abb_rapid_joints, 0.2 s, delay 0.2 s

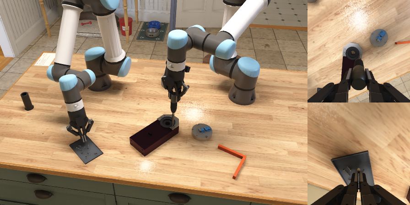R joints -13 11 134 155 78 -47, 538 -340 50, 22 16 -96, -58 81 0, 2. L joints 30 0 107 107 90 0, 403 64 236, 0 0 -100, 50 87 0, 30. Camera 1408 142 1025, -76 -13 -64, -16 99 -1
T_ROB_R: MoveAbsJ [-13.0,10.6,133.9,155.3,78.0,-47.5], vmax, fine, tool0;
T_ROB_R: g_MoveTo 1.9;
T_ROB_L: MoveAbsJ [30.2,-0.1,106.6,106.7,89.8,0.2], vmax, fine, tool0;
T_ROB_L: g_MoveTo 30.0;

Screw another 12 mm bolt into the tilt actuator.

T_ROB_R: g_MoveTo 0.0;
T_ROB_L: MoveAbsJ [30.3,0.1,106.8,106.9,89.9,0.2], vmax, fine, tool0;
T_ROB_L: g_MoveTo 0.0;
